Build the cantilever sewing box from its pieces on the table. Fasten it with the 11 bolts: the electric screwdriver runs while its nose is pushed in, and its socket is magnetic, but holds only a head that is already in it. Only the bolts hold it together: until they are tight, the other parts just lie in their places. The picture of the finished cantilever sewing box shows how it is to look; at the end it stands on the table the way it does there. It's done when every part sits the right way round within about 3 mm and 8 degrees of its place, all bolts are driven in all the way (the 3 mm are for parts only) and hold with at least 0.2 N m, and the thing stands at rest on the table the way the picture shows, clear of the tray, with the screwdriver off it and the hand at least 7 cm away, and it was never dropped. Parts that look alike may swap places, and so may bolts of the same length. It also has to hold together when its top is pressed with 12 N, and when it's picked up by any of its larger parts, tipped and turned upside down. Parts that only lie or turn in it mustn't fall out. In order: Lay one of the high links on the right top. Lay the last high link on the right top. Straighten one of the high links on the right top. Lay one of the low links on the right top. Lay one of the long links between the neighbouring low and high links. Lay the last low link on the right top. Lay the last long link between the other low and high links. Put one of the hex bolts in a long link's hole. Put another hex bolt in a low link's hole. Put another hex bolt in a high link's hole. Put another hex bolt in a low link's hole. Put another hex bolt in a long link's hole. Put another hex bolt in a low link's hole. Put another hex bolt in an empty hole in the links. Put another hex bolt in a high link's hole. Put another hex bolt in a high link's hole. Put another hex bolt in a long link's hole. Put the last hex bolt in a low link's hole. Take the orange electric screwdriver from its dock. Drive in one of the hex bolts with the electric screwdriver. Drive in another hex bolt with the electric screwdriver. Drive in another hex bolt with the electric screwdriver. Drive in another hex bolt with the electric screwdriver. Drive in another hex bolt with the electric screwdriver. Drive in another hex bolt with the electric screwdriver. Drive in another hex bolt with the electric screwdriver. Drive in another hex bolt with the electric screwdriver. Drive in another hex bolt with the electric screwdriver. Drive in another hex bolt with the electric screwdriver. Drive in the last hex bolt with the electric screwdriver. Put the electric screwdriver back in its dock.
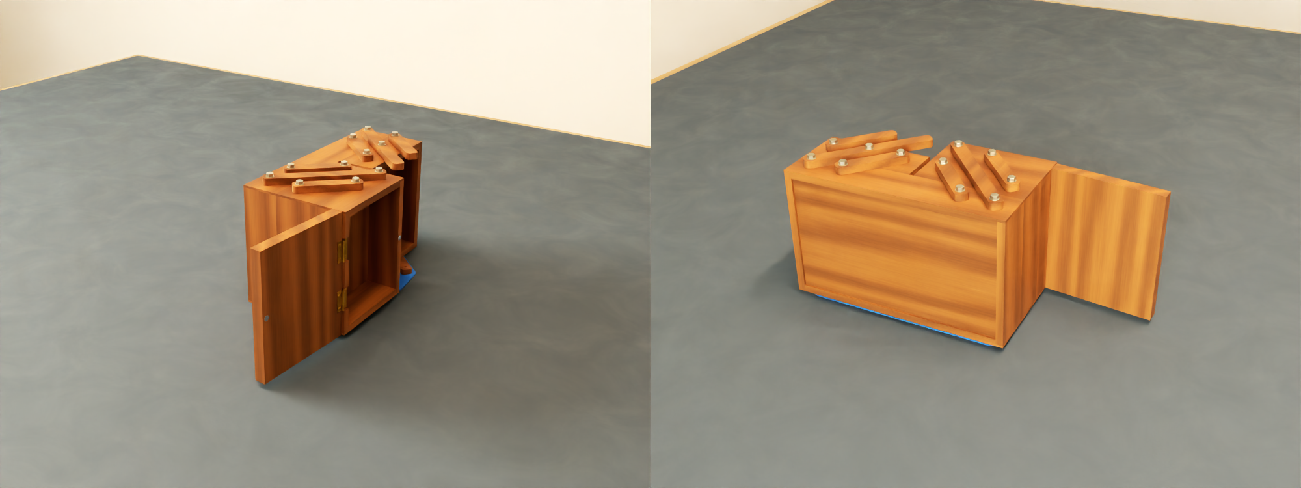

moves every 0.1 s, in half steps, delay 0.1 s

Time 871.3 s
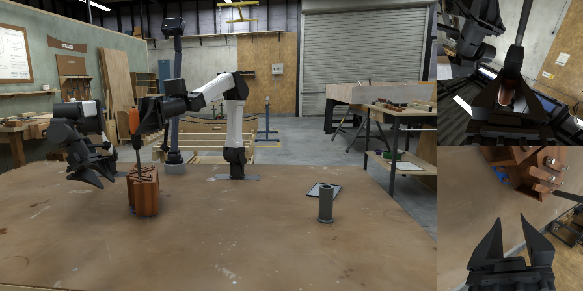C512 R415579477546585477587451492040 L436543473435516426576502434029

L490492495499502506500
L484492499503504510500
L484494499505504511500
L486494495501502508500
L497494488496498500500
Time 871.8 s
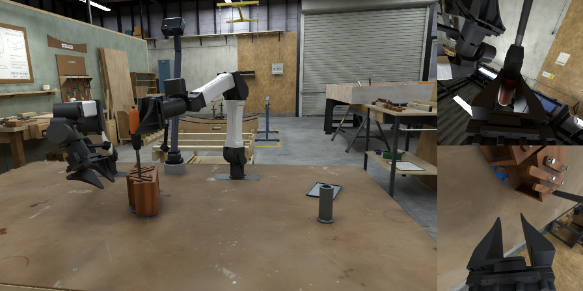C512 R415579477546585477587451492040 L435543473435516426575503434029

L501494484492498495500
L501494486
L499494488492498497500
hold
hold
L499494488
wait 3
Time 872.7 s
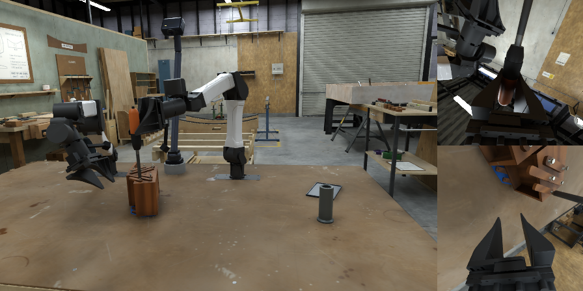C512 R415579477546585477587451492040 L435543473435516426576502435029

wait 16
L499492488
L501458494487500507500
L504418502480500516500
L504404504478500518500
L503402506476500518500
hold
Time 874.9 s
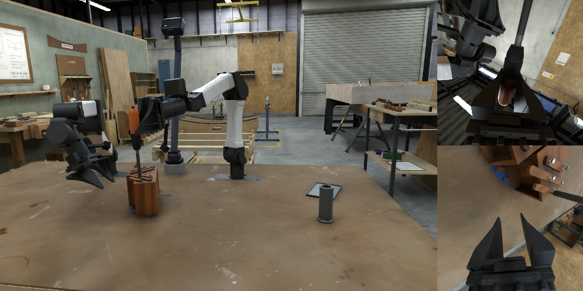C512 R415579477546585476587451492040 L436542473435515426575502434029

L504406504
L502426500481500514500
L498448496485500511500
L497456494487500509500
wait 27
L493452491487500513500
L489446489486500517500
L487446487486500519500
hold
hold
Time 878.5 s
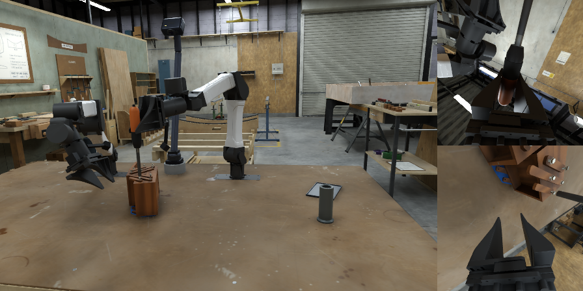C512 R415579477546585476587451492040 L436542473435514425576503435029

hold
L489444489484500517500
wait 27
L493452487485500513500
L495460486485498507500
L495466486486498505500
L493472487489500505500
L491478489493500507500
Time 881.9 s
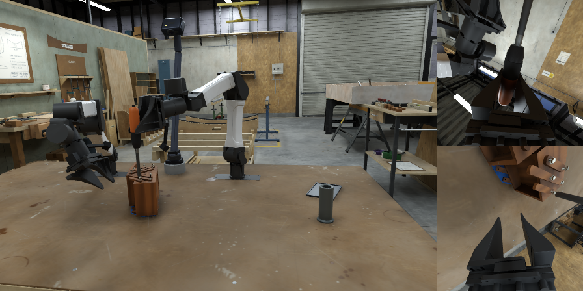C512 R415579477546585476587451492040 L435542473435515425576503435029

L489480493495502510500
L492474499497502510500
L497466508497502512500
L503464506493500507500
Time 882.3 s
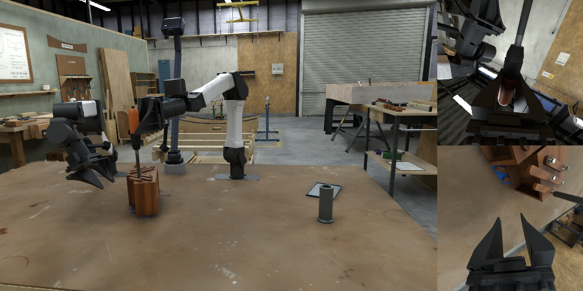C512 R415579477546585476587451492040 L435543473435515426575503434029

L510462501490498501500
L512464499488498499500
hold
L506462505492500503500
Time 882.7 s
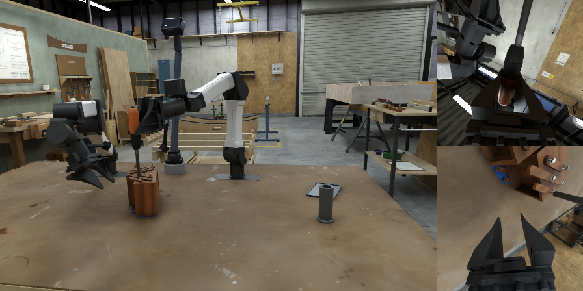C512 R415579477546585476587451492040 L435543472435515425576502435029

L499462510497502510500
L497462512499502512500
hold
L503462506495500508500
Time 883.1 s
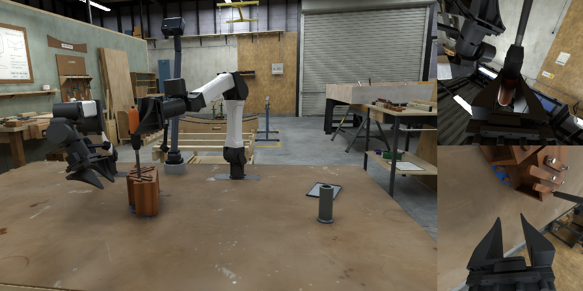C512 R415579477546585476587451492040 L435543473435515426575503434029

L510462499490498501500
L512462499488496499500
L512462499
L506462505492500503500
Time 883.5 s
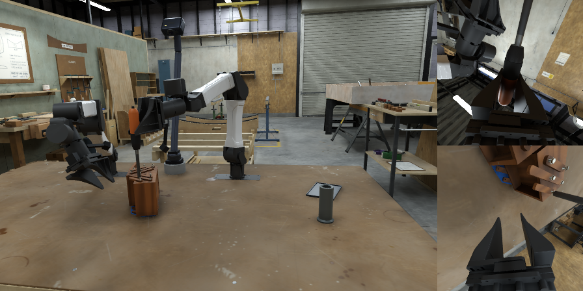C512 R415579477546585476587451492040 L435543473435515426576502435029

L501462508497502510500
hold
L503462506495500508500
L504462504493500505500
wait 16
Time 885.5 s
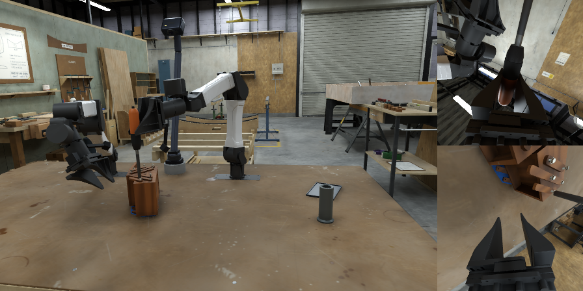C512 R415579477546585476587451492040 L435543473435516426576502435029

hold
hold
hold
hold
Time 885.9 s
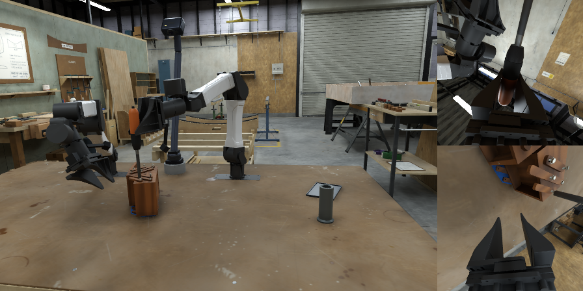C512 R415579477546585476587451492040 L435543473435516426576502435029

L504460504
L504440504487500511500
L504414502480500516500
L504406502478500518500
L504404502
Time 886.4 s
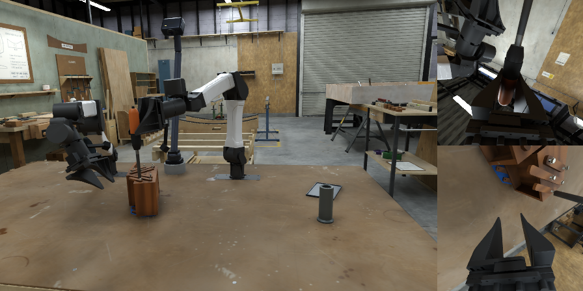C512 R415579477546585476587451492040 L435543473435516426576503435029

hold
L502408502478500518500
L498424500480500516500
L494444497485500513500
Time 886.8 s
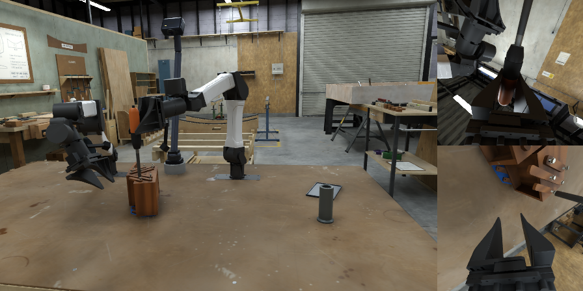C512 R415579477546585476587451492040 L435542473435515426575503434029

L494450497487500511500
hold
hold
L496450496
hold
hold
hold
hold
hold
hold
hold
hold
hold
hold
hold
hold
hold
hold
hold
hold
hold
hold
L498446498485500513500
L502430502
L503420506483500514500
L503416506
hold
hold
hold
hold
L502420502
L498434498485500513500
L496446496
L496448496
hold
L496448496
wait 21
L494448495487500513500
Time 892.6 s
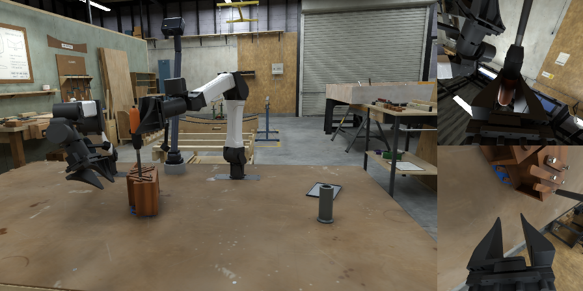C512 R415579477546585476587451492040 L436543473435516426575503434029

L490452495489500513500
L489458493491502513500
L489462493
L491466489491500509500
L493472489489498505500
L497478486490498501500
L499484484490498499500
L499486486
L491488493497500506500
L484488499503504512500
L482488498
L486488495501502510500
L493490489494500501500
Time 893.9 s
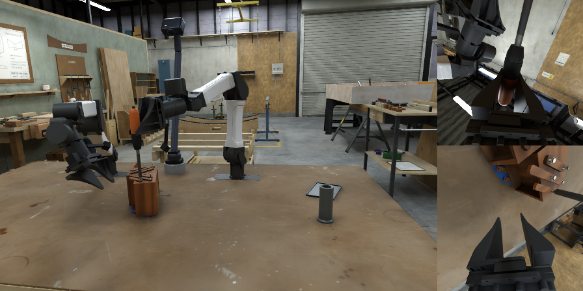C512 R415579477546585476587451492040 L436543473435516426575503434029

L500490482490496497500
hold
L498490484
L491490493497500506500
L486490499503502510500
L486492499503504512500
L488492497501502510500
L497492490496500502500
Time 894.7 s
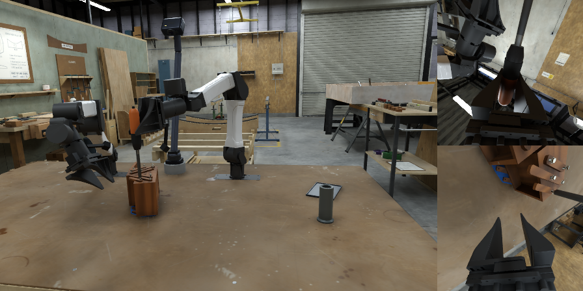C512 R415579477546585476587451492040 L435543473435516426575503434029

L501492486490496497500
L501492484490496495500
L499492486492498497500
L491492493498500504500
L484492499503504510500
hold
L486494497503502508500
L495494489496500502500
L501494484492498497500
hold
L499494486
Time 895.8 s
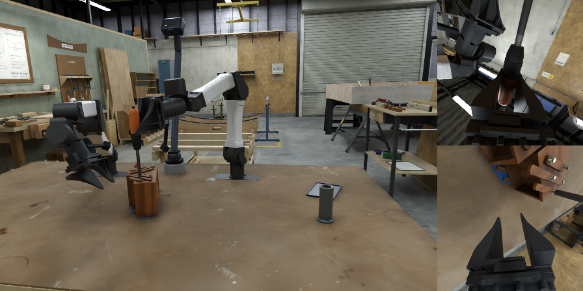C512 R415579477546585476587451492040 L436543473435516425576502435029

hold
hold
hold
hold
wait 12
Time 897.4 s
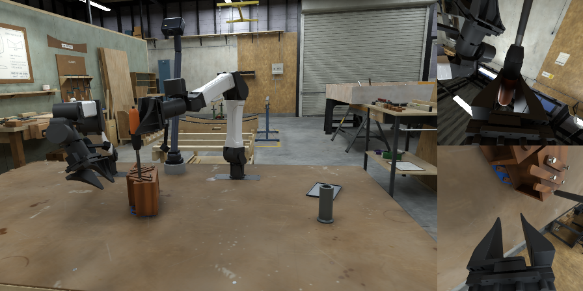C512 R415579477546585476587451492040 L435543473435516426576502435029

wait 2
L499494486492498497500
L495494489496500500500
L486496497501502506500
L484496499505504511500
L484496499
L488496495501502506500
L497496488494498499500
L501496486492498495500
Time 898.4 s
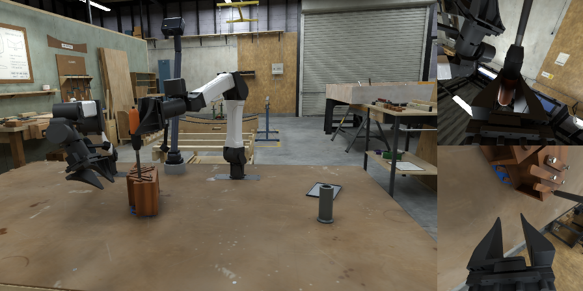C512 R415579477546585476587451492040 L435543473435516426576503435029

L501496484490496495500
L497498490494498497500
L488498497501502506500
L484498501503504508500
L486498499
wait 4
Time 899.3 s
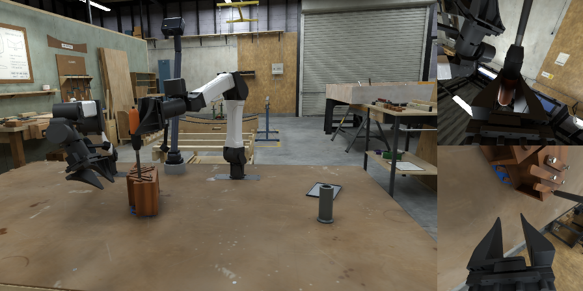C512 R415579477546585476587451492040 L435543473435516426575503434029

L486498497501502506500
hold
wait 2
L488498497
hold
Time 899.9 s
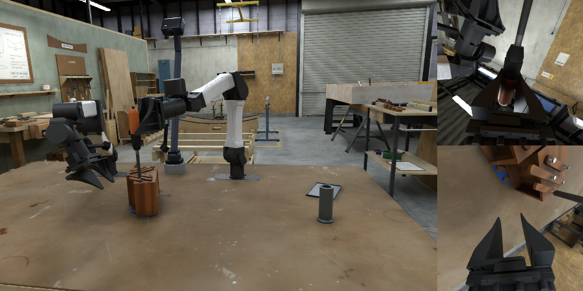C512 R415579477546585476587451492040 L435543473435516426575503434029

hold
hold
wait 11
L494502497500502500500
L498504496500500496500
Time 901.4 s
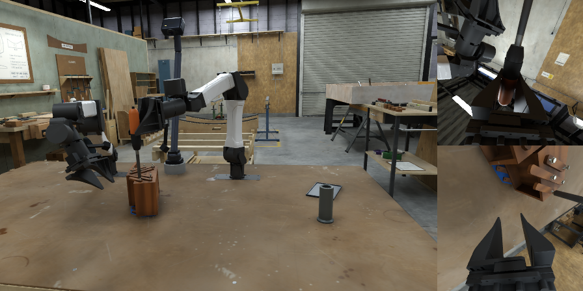C512 R415579477546585476587451492040 L435543473435516426575503434029

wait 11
L498514500503502494500
L504542504511502487500
L511578509520502480500
L518620518531502471500
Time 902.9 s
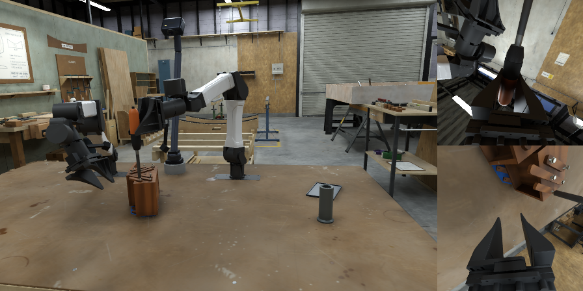C512 R415579477546585476587451492040 L435543472435516426576502435029

L525660528542502462500
L533690539552502455500
L538712546559502449500
L540710548
L540708548
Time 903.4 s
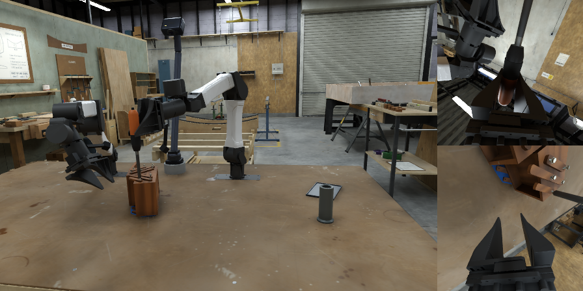C512 R415579477546585476587451492040 L435545472435519426576502434029

hold
L538700548
L536698548556500455500
L536698546556500457500
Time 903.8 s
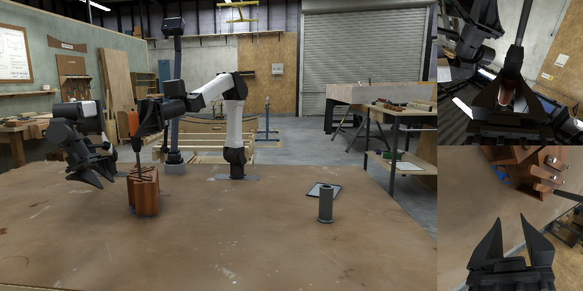C512 R415579477546585476587451492040 L435546473435519426575502434029

hold
L536698546
hold
hold
